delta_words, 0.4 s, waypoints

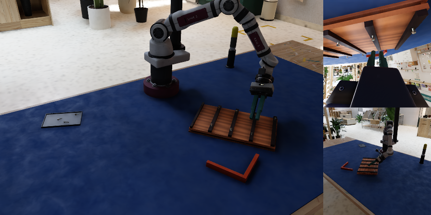R 356 594 896, -33 60 -73, 83 -19 -53, 10. Camera 653, 0 53 85, 100 -1 0

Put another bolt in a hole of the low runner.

R left 82 up 1 near 23 tipnear 6 cw 27 tipright 12
